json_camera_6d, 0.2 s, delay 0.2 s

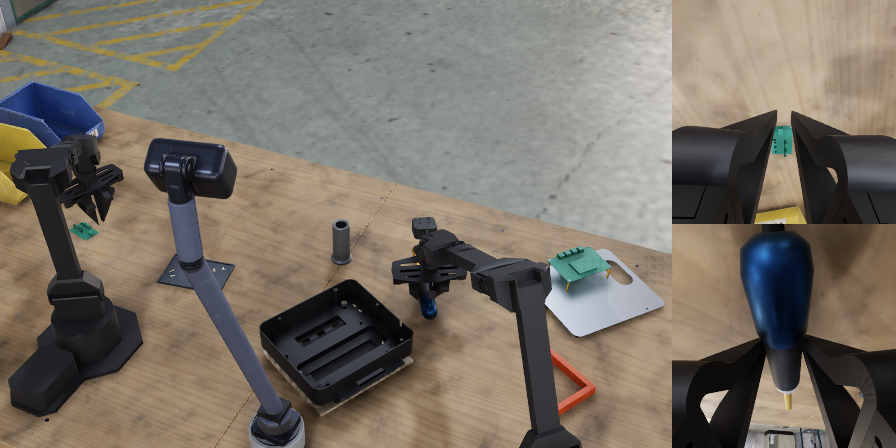R 189 148 1804, -1 56 83, -100 7 -6, 29. L -541 -14 1931, 0 77 64, -69 46 -56, 13. Camera 1282, -2 -78 -63
{"right": {"position": [0.189, 0.148, 1.804], "rotation": [0.087, 0.828, -0.554, -0.996, 0.067, -0.057], "gripper": 0.029}, "left": {"position": [-0.541, -0.014, 1.931], "rotation": [0.726, 0.439, -0.529, -0.688, 0.461, -0.561], "gripper": 0.013}}

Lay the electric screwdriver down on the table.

{"right": {"position": [0.189, 0.148, 1.804], "rotation": [0.087, 0.828, -0.554, -0.996, 0.066, -0.057], "gripper": 0.025}, "left": {"position": [-0.600, -0.029, 1.977], "rotation": [0.765, 0.397, -0.507, -0.644, 0.491, -0.587], "gripper": 0.013}}
